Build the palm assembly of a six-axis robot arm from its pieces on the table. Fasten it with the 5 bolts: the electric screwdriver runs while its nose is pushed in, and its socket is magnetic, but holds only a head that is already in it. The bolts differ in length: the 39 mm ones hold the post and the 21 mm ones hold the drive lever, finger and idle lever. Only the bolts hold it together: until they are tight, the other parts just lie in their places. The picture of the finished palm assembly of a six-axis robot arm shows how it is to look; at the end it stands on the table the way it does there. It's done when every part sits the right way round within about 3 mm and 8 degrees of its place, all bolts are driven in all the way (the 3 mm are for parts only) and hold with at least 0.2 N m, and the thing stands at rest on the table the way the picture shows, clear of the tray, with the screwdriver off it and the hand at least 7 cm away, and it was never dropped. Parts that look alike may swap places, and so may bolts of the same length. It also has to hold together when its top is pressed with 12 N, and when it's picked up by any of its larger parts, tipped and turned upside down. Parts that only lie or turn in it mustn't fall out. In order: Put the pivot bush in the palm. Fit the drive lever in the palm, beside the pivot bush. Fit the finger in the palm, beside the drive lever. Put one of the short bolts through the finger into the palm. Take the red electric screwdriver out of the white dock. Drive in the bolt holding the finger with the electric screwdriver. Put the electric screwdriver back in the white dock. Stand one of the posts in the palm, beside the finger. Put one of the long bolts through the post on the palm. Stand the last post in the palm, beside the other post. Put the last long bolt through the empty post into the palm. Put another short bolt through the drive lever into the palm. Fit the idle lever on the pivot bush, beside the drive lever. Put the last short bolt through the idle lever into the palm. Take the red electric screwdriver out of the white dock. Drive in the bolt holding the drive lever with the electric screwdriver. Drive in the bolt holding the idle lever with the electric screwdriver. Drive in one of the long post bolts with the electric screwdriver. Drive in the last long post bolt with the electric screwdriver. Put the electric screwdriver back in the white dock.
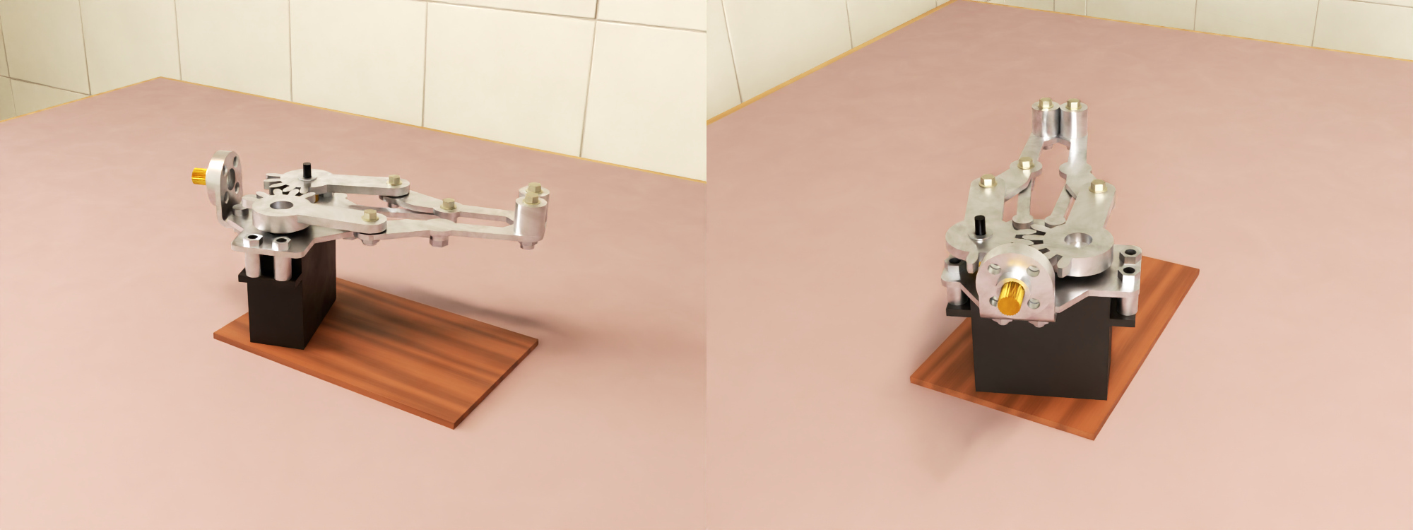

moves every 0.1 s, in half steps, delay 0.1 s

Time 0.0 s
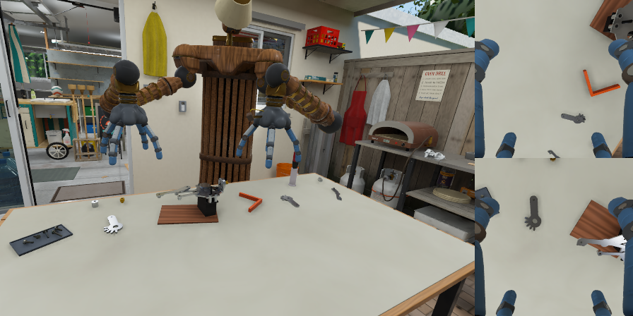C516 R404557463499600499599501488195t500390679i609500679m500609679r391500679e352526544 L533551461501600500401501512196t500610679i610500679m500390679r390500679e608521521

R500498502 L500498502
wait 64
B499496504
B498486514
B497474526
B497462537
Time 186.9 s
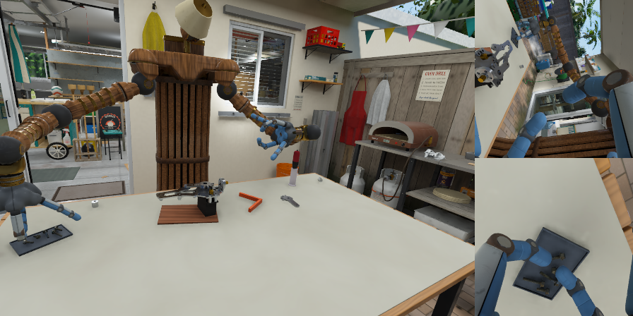C516 R336618414502600500437501578016t500482663i645500659m500518663r354500657e303535512 L528542515404507472509415449040t500530663i646500658m500471663r356500659e573561635

R492522517500496500500e498508507
R493522514500496500500
R497520511498496500500
R498518509
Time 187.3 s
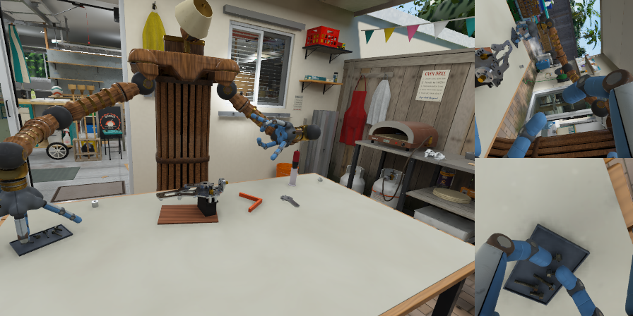C516 R335623417502600500435501576016t500482663i645500659m500518663r354500657e302538515 L528542515404507472509415449040t500530663i646500658m500471663r356500659e573561635

R500514506
R499512504
R500510502
R500508502
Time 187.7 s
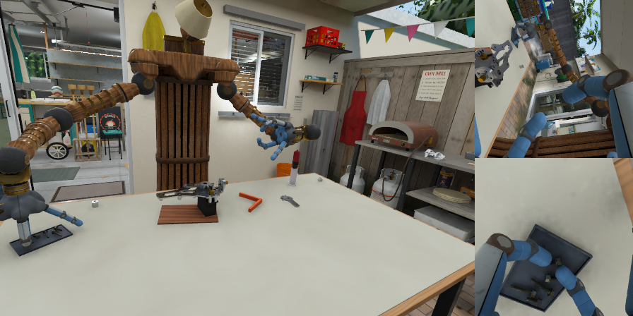C516 R335627418501600500434501576016t500482663i645500659m500518663r354500657e302540516 L528542515404507472509415449040t500530663i646500658m500471663r356500659e573561635

R500504502
R499502502
Rt500501500m500499500
Rt500505500m500495500
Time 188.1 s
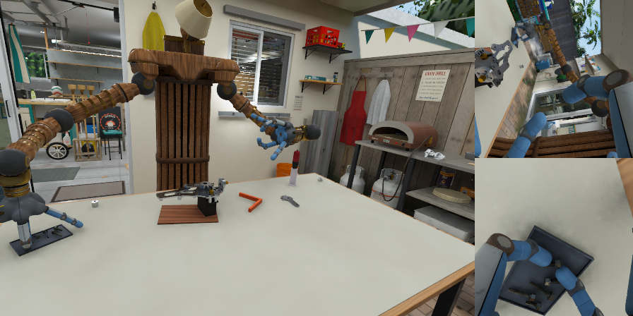C516 R335628418501600500434501576016t500482663i645500659m500518663r354500657e303541516 L528542515404507472509415449040t500530663i646500658m500471663r356500659e573561635

Rt500505500
Rt500505500m500495500
Rm500498500
R500498502t500502497i500500499m500495496r502500502
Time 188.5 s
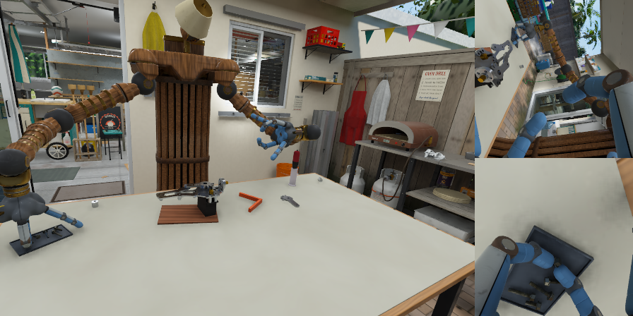C516 R335628418501600500434501576007t500487663i645500659m500514664r354500657e303541516 L528542515404507472509415449040t500530663i646500658m500471663r356500659e573561635

Rt500505495i497500503m500490492r506500505
Rt500508493i493500505m500486489r508500506
Rt500507496i492500506r508500506
Ri492500506m500490493r508500506
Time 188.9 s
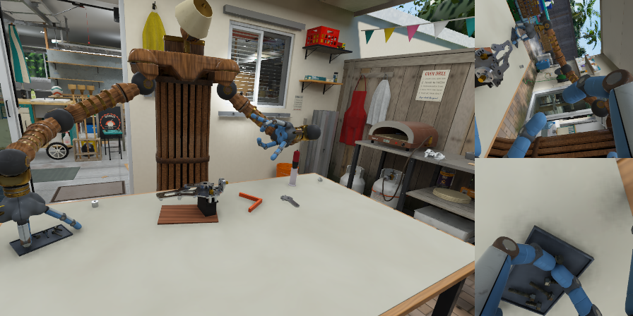C516 R335628418501600500434501576000t500489661i638500664m500509660r361500663e303541516 L528542515404507472509415449040t500530663i646500658m500471663r356500659e573561635

Rt500508495i492500505r508500505
Rt500508494i492500505m500491494r508500505
Ri492500505r508500505
Rt500509493i492500505r507500504
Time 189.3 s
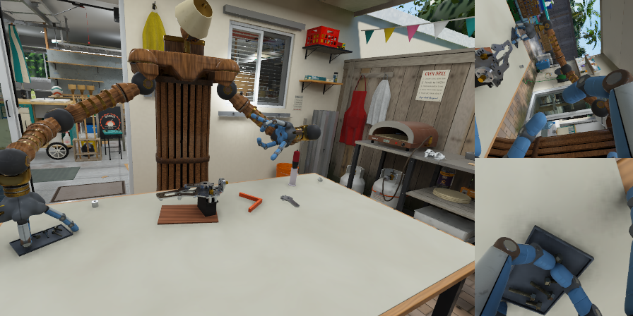C516 R335628418501600500434501576000t500489662i629500670m500507659r370500669e303541516 L528542515404507472509415449040t500530663i646500658m500471663r356500659e573561635

Rt500509492i492500505m499493496r507500504
Rt500507495i493500504m500492496r508500504
Rm500492495
R500498502i494500503
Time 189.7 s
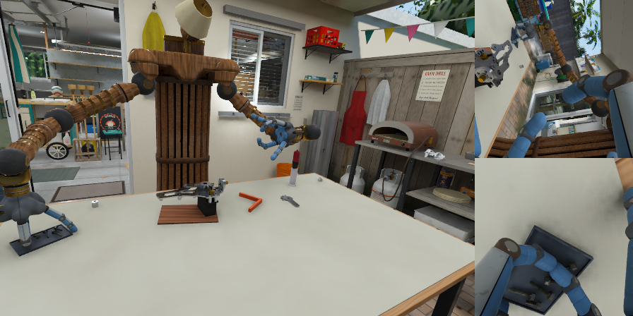C516 R335628418501600500434501576000t500491662i627500672m500505659r373500671e303541516 L528542515404507472509415449040t500530663i646500658m500471663r356500659e573561635

Rt500508494m500492494
Ri494500503r505500503
Ri493500504
hold
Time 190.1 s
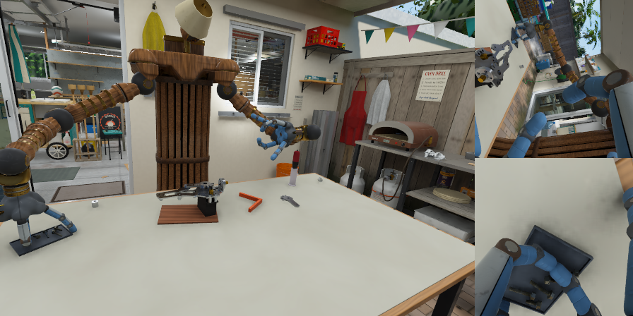C516 R335627418501600500434501576000t500491662i626500672m500505659r374500671e302541516 L528542515404507472509415449040t500530663i646500658m500471663r356500659e573561635

Rr506500503
R500502502i494500503r506500504
R502504501
R503506503r507500504
R503506503i493500503r509499504
Rr509499504
Ri492500504
Rr507499504
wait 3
Rr508499504
hold
hold
Ri494500503r506499503
Rt500505495i496500502m500494496r503499502
Rt500499498i507500496m500503500r491499495
Rt500493500i511500493m500510503r487500492
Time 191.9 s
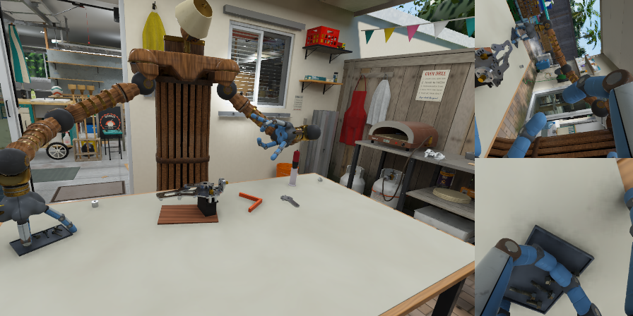C516 R335628418502600500434501575000t500491662i627500671m500505659r375500672e303541516 L528542515404507472509414449040t500530663i646500658m500471663r356500659e573561635

Rt500492501i513500492m500512504r482500487
Ri514500489r485500488
Rm500507503
Rm500506503
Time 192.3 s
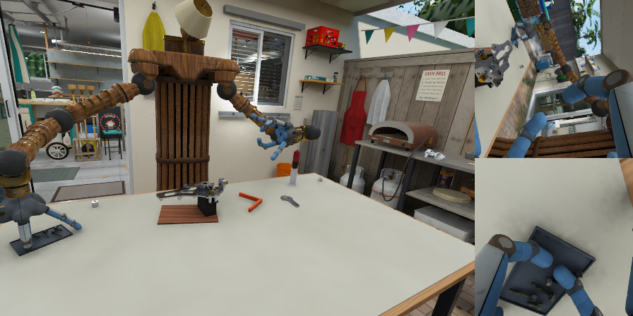C516 R335628418501600500434501575011t500483662i641500662m500514660r358500661e303541516 L528542515404507472509415449040t500530663i646500658m500471663r356500659e573561635

Rm500505504r499500499
R499498502m500505504
R499494502m500505504
R498490500m500505504
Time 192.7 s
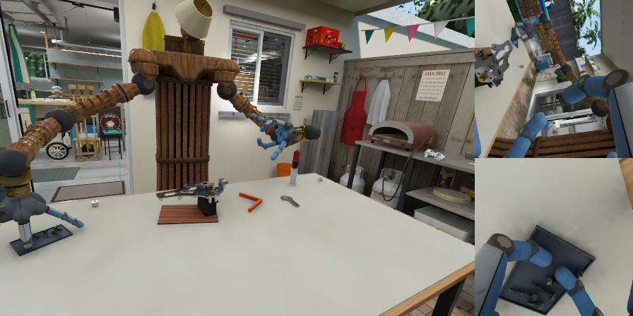C516 R335628418501600500434501575014t500483663i646500657m500516662r354500657e303541516 L528542515404507472509415449040t500530663i646500658m500471663r356500659e573561635

R498486500m500504503
R499484502m500501501
R499482502m500498498
R499482502m500497498
